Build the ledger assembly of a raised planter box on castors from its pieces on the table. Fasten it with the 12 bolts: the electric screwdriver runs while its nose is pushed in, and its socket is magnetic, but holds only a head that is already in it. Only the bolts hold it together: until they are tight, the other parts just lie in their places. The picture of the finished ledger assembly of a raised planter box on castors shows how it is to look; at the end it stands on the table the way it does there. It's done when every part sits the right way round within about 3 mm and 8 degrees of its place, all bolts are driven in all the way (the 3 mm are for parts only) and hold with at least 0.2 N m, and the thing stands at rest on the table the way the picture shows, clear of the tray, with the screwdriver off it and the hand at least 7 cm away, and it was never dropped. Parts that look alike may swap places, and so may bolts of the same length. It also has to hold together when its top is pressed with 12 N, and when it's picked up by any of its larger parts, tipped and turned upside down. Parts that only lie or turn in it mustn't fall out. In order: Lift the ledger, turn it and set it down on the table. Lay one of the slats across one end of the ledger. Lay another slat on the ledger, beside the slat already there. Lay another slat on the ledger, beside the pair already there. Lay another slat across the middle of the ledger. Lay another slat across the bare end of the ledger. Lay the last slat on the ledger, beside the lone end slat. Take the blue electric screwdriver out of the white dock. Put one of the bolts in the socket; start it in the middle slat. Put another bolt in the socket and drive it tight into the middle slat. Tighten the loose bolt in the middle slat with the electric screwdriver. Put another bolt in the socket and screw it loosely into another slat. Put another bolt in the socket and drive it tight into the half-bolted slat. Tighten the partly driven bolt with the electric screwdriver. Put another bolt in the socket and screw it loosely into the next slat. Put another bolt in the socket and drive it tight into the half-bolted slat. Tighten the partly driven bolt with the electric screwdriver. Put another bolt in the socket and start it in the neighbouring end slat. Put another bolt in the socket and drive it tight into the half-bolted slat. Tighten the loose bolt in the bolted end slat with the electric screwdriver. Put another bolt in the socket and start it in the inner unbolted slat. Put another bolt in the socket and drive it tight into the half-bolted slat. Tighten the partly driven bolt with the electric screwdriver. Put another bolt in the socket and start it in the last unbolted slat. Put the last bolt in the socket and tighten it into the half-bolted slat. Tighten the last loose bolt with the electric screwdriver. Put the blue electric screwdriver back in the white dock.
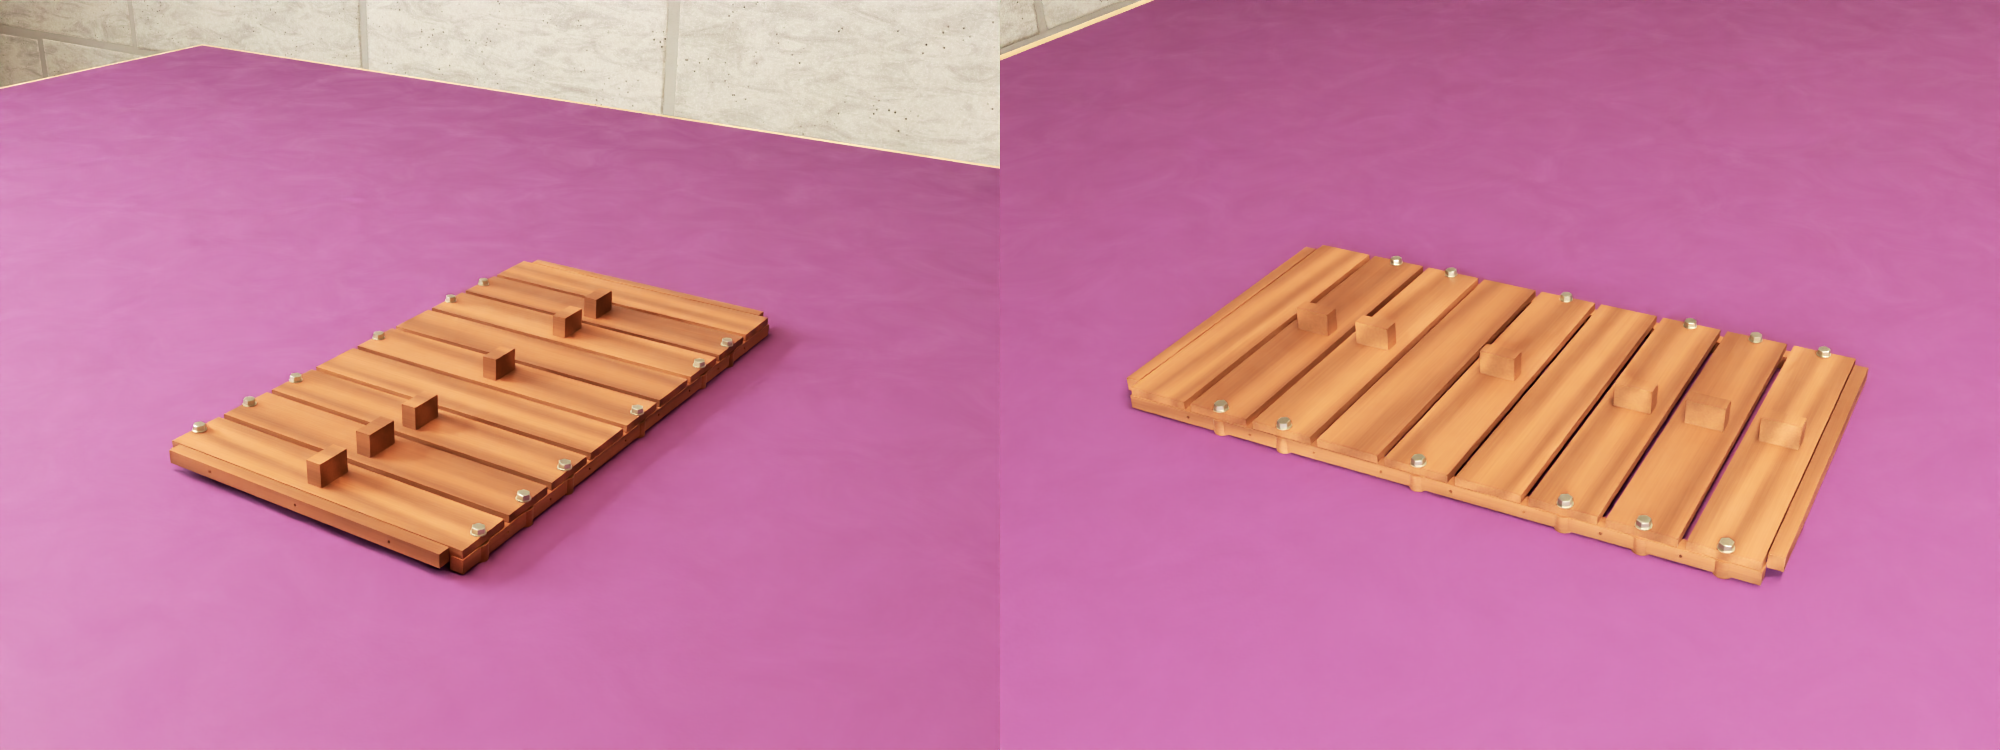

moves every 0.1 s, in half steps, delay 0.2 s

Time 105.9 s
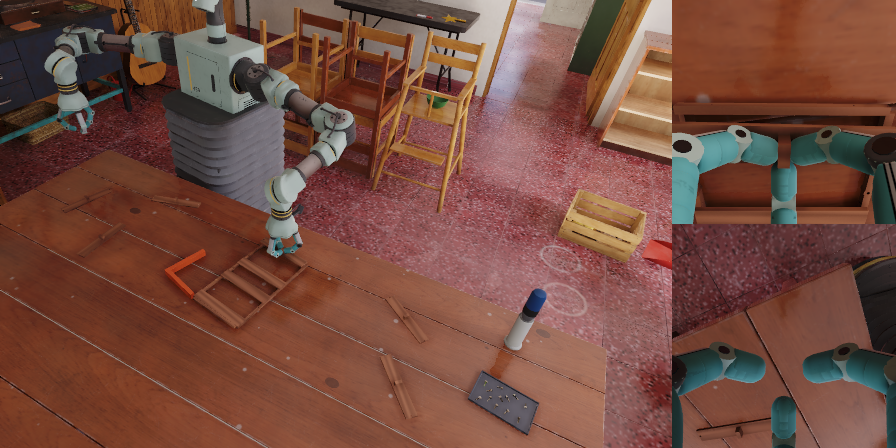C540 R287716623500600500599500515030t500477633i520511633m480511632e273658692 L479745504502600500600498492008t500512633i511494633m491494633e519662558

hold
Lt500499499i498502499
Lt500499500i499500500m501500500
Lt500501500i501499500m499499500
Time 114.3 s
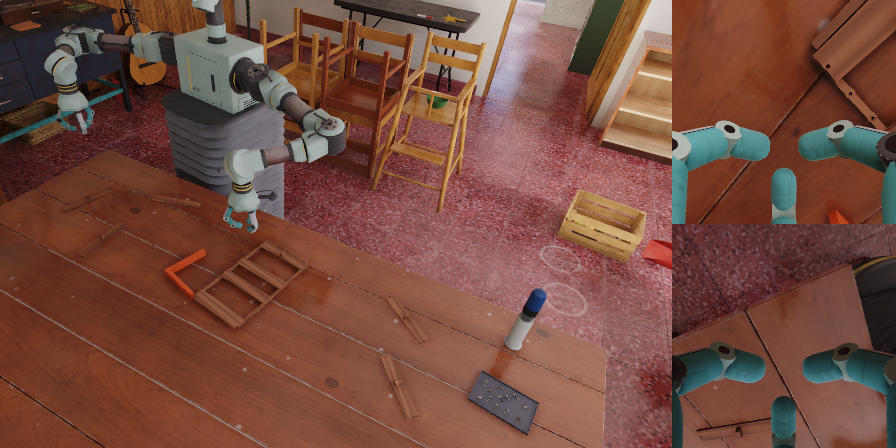C540 R287716623500600500599500515030t500477633i520511633m480511632e273658692 L447737526502600501557500418023t500520633i517490633m483490633e511666550

L392492572502586502500
L392490572502586502500t500501500m499499500
L392490572500584502500
L394490572500584502500t500501500i501500500
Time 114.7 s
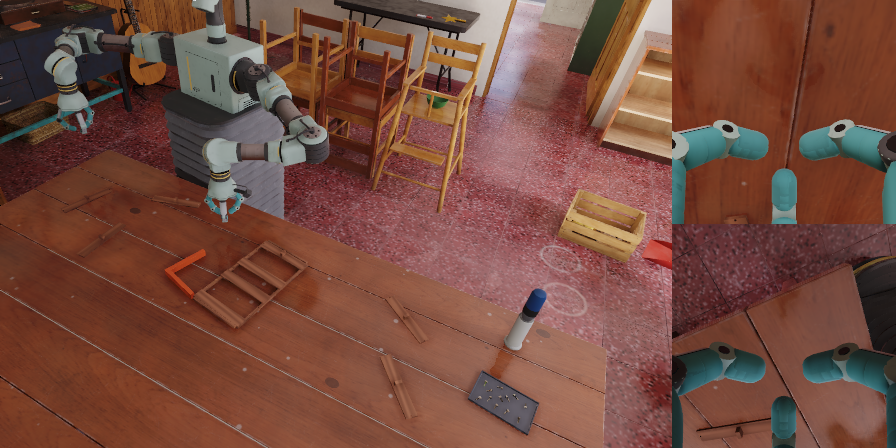C540 R287716623500600500599500515030t500477633i520511633m480511632e273658692 L428736538502600501510501400025t500521633i518490633m482490633e497669541

L394490572500584502500e372500458
L394492572500584502500t500501500i501499500m499500500
L395492574502584502500
L394492572500582502500t500501500
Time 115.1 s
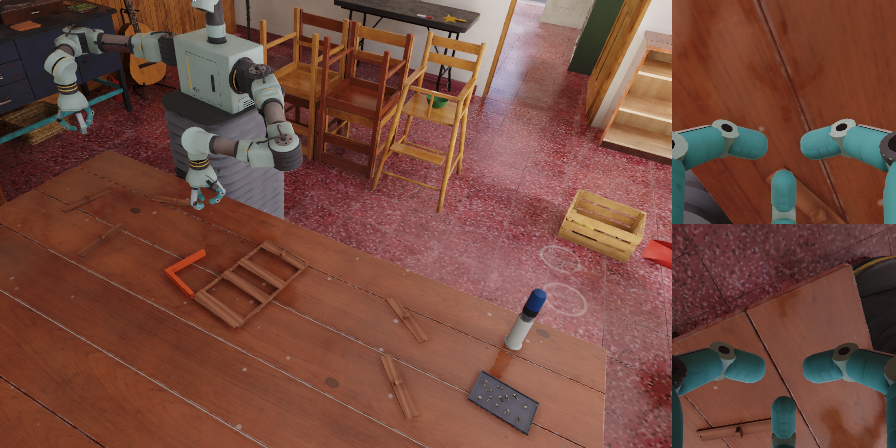C540 R287716623500600500599500515030t500477633i520511633m480511632e273658692 L410735550501600500460501408027t500522633i519489633m482489633e477671533

L402498569500578502500i501500499m499499499
L413506561500570502500
L433516548500556502500
L453522534500540502500
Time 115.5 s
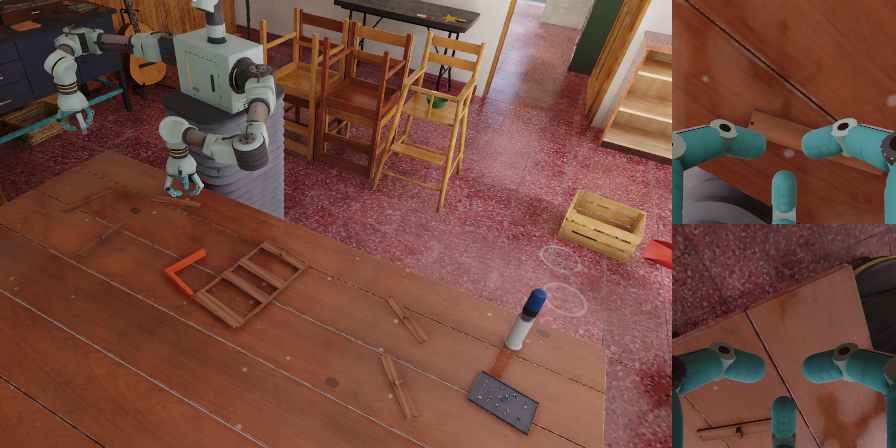C540 R286716623500600500599500515030t500477633i520511633m480511632e273658692 L391734562501600500421500438029t500522633i519489633m481489633e453670530

L475524520500522502500
L491522510
hold
L502504500
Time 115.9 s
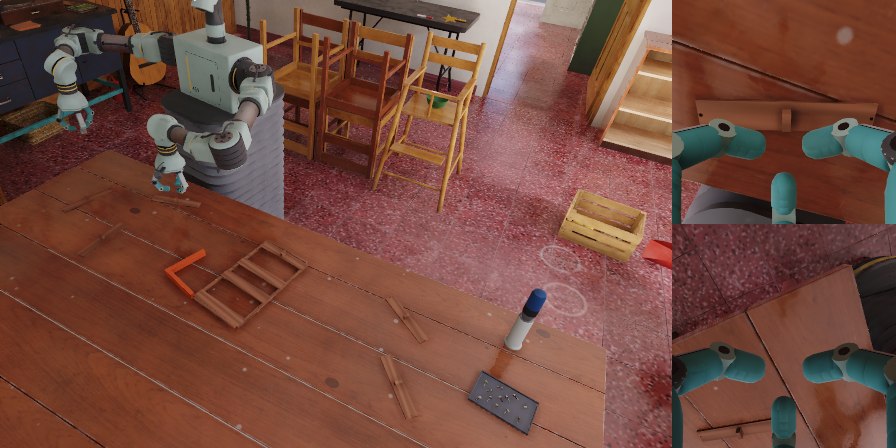C540 R286716623500600500599500515030t500477633i520511633m480511632e273658692 L381738569500600500407500463030t500523633i520489632m480488632e439671531

L502500502500500500500
L502498502
hold
hold
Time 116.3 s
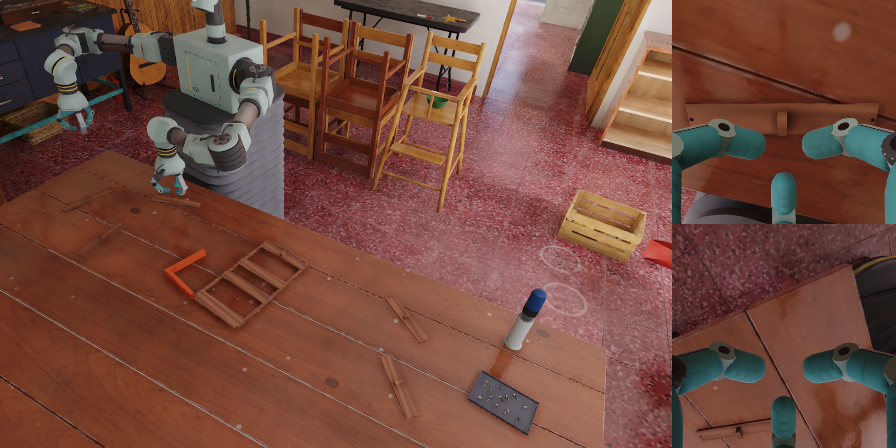C540 R286716623500600500599500515030t500477633i520511633m480511632e273658692 L381739570500600500407500464030t500523633i520489632m480488632e439672531

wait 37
L502500500
L504506499
L504516499t500499500i499500500m501500500
L506528499t500498499i498501499m502501499
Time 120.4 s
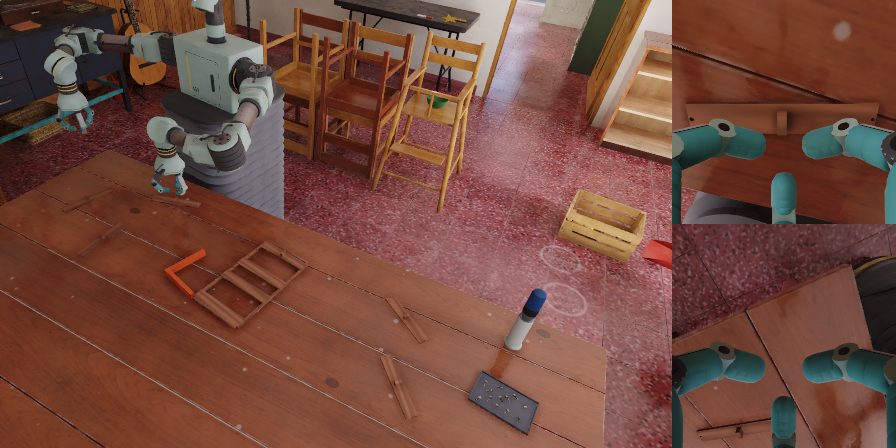C540 R286716623500600500599500515030t500477633i520511633m480511632e273658692 L381740570500600500407500464030t500523633i520489632m480488632e439672531

L506536501
L504538499t500498499
L502534500
L502526500m501501500
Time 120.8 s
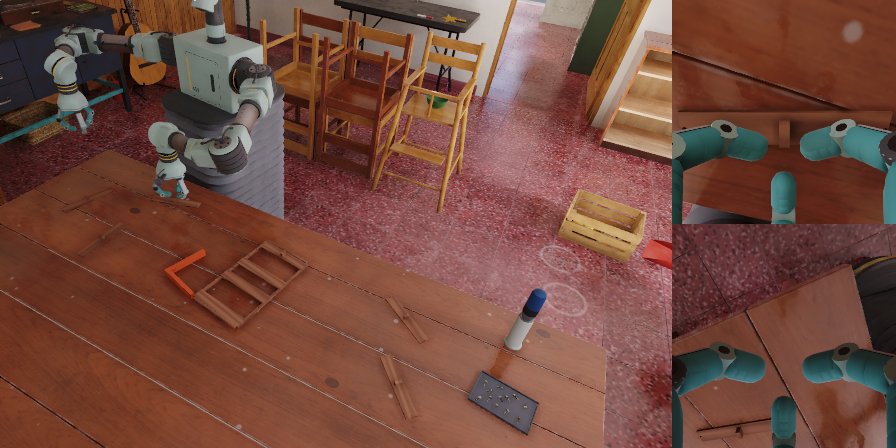C540 R286716623500600500599500515030t500477633i520511633m480511632e273658692 L381745569500600500407500464026t500521632i518489631m482489632e439675531

L502516502i499501500
hold
Lm501501500
Lt500499500i499500500
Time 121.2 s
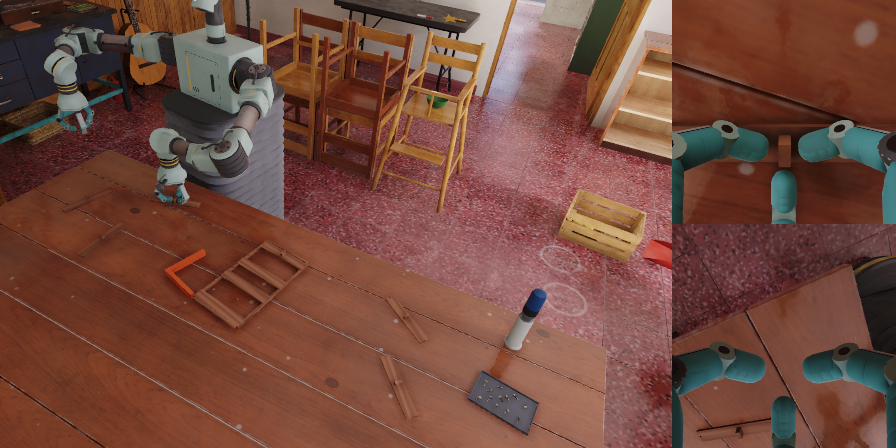C540 R286716623500600500599500515030t500477633i520511633m480511632e273658692 L381749569500600500407500464024t500520632i518490631m482490632e440678532

Li499500500
Lm501500500
Lt500499500
Li499501500m501500500
hold
Lt500499500m501501500
hold
Li499500500
Lt500499500
Lm501500500
Li499501500
Lt500499500
Lm501501500
hold
Lt500499500i499500500
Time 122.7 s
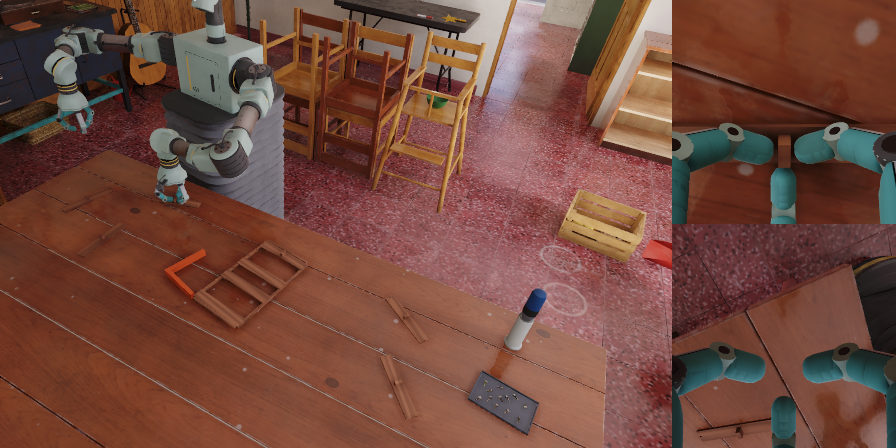C540 R286716623500600500599500515030t500477633i520511633m480511632e273658692 L381749569500600500407500464017t500516632i514492631m486492631e440678532

hold
hold
Lt500499500i499501500m501500500
hold
hold
Lt500499500m501501500
hold
Li499500500
hold
Lt500499500
Li499501500m501500500
hold
Lm501501500
hold
Lt500499500
hold
hold
Li499501500m501500500
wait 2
Lt500499500
hold
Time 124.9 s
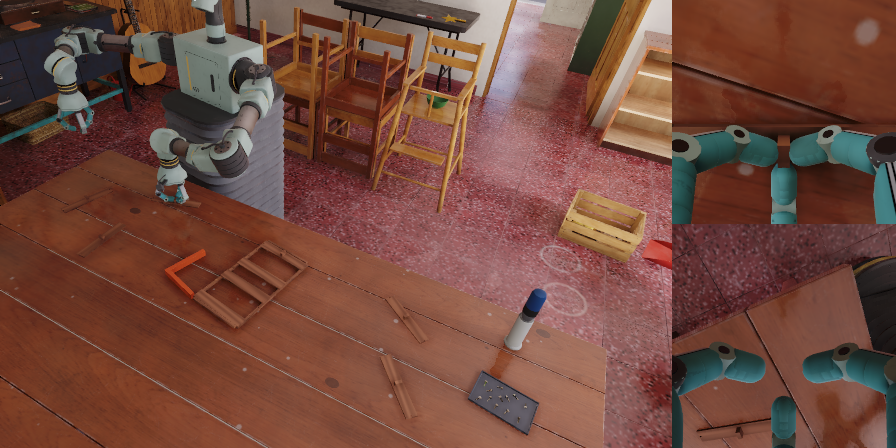C540 R286716623500600500599500515030t500477633i520511633m480511632e273658692 L381749569500600500407500464009t500512632i511493632m489494632e440678532

hold
Lm501501500
hold
L502490500i498501500
L504480499t500499499
L506464497500498500500t500498499i498501499
L513452494500492500500
L525448482500480500500
L543452469500466500500i499502499
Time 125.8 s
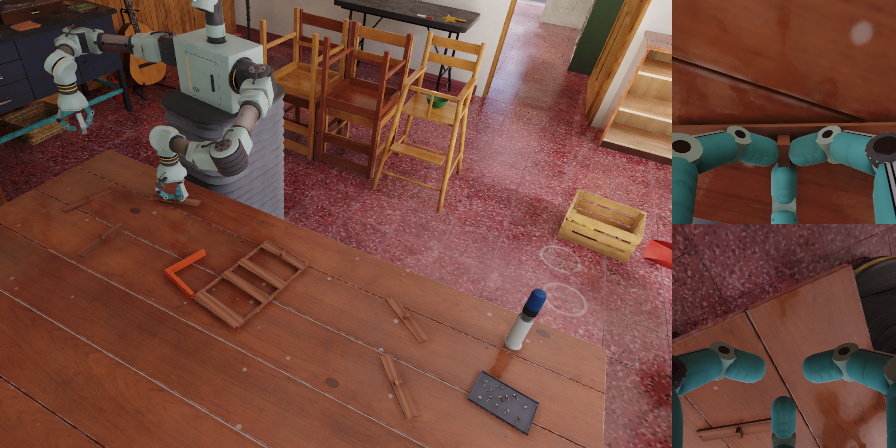C540 R286716623500600500599500515030t500477633i520511633m480511632e273658692 L382746569500600500407500463009t500512632i511493632m489494632e440677532

L563466453500450500500
L581478440500434500500
L594490432500424500500
L601494427500420500500
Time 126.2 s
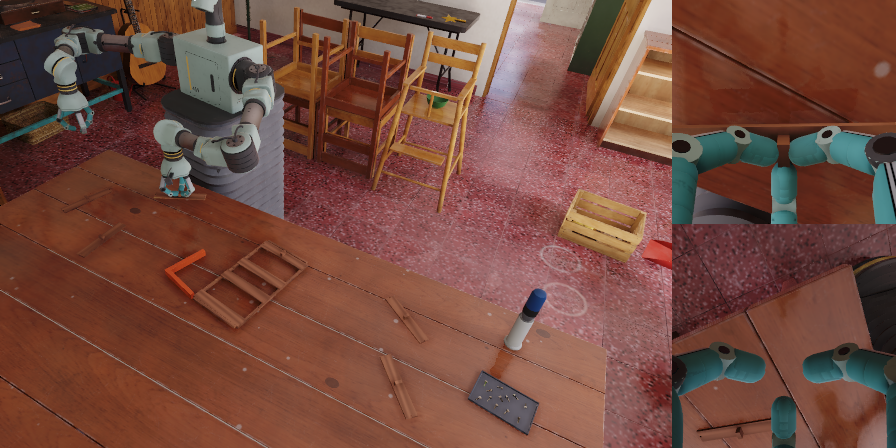C540 R286716623500600500599500515030t500477633i520511633m480511632e273658692 L389739563500600500417500444009t500512632i511493632m489494632e448672530

L603496426500418500500
L601496427500418500500
L599496425500418500500
L599496425500418500500
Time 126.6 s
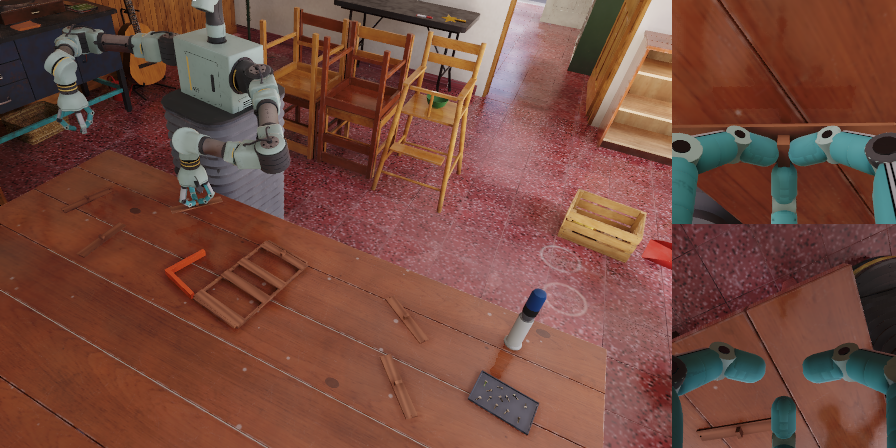C540 R287716623500600500599500515030t500477633i520511633m480511632e273658692 L406738551500600500452500412009t500512632i511493632m489494632e471672532

L601496423500418498500
L601496423498418498500
L601496425498418498500i498502498m501500499
L599494425498418500500
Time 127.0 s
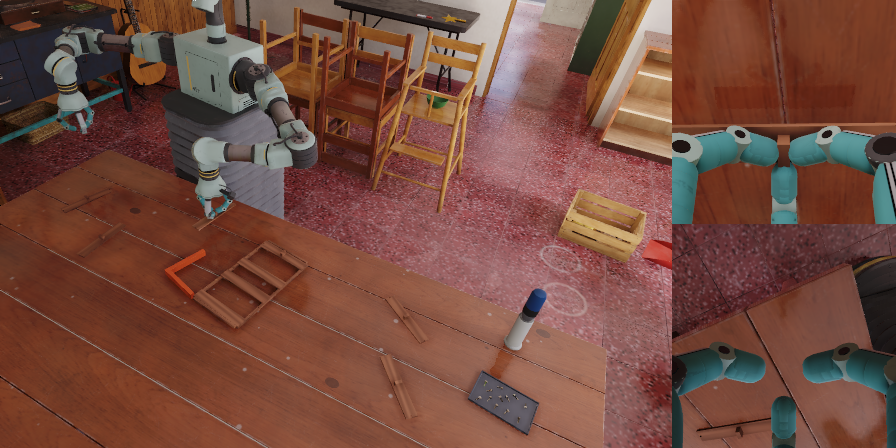C540 R287716623500600500599500515030t500477633i520511633m480511632e273658692 L423737537500600501500501400009t500512632i511493632m489494632e491671539

L599494425500418500500m501500500
L599494425500418500500
L599496427500420500500
L601496427498420500500
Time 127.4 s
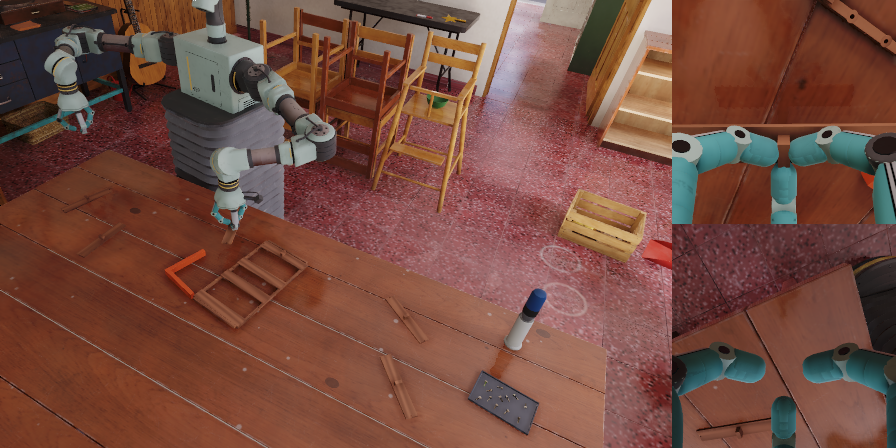C540 R287716623500600500599500515030t500477633i520511633m480511632e273658692 L440737524500600500547500412009t500512632i511493632m490494632e505668546

L599496427498418500500
L599494425498418498500
L594500428500422498500
L587506435500430500500t500499500
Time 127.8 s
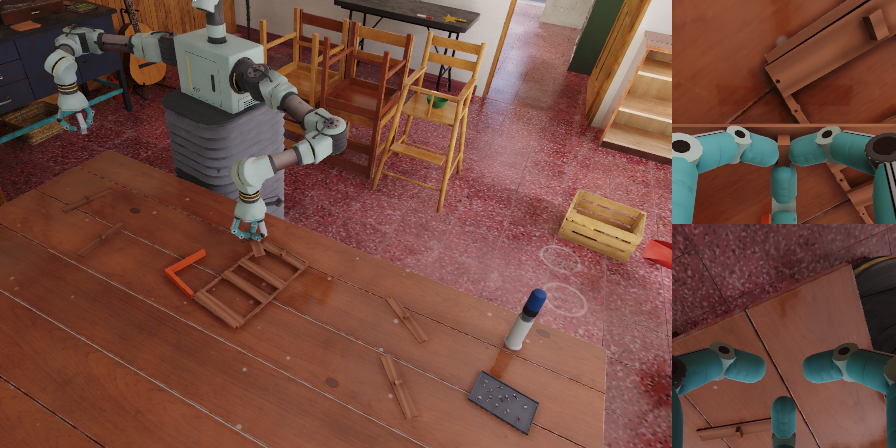C540 R287716623500600500599500515030t500477633i520511633m480511632e273658692 L457737511499600500583500444009t500512632i511493632m490494632e513665552

L571516450500444500500
L555520465498458500500
L531522481498474498500
L515520491i499502499
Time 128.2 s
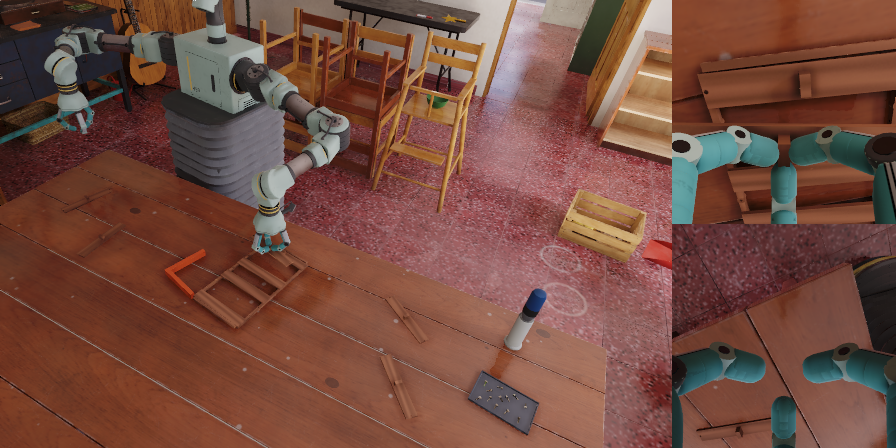C540 R287716622500600500599500515030t500477633i520511633m480511632e273658692 L471739500499600500598501481009t500512633i511494632m490494632e515664554

L504512497
L500504500500500500500
hold
hold
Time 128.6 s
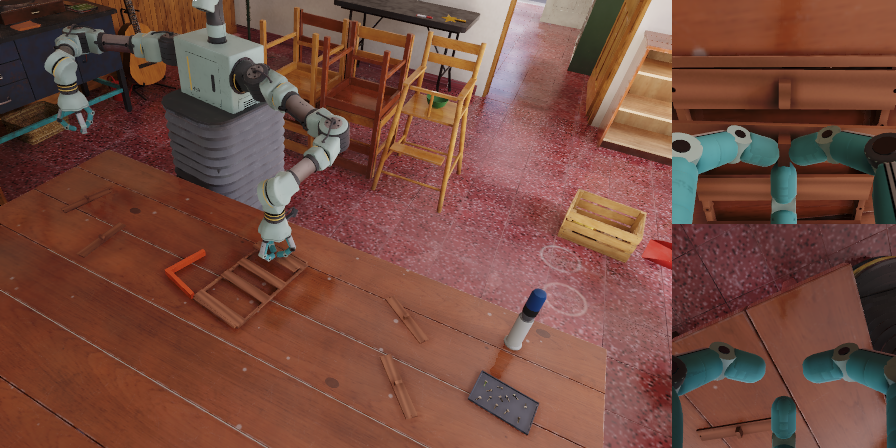C540 R287716622500600500599500515030t500477633i520511633m480511632e273658692 L474742498500600500599500490009t500512633i511494632m490494632e515665554

hold
Lt500498499
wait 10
Lm500501500
hold
hold
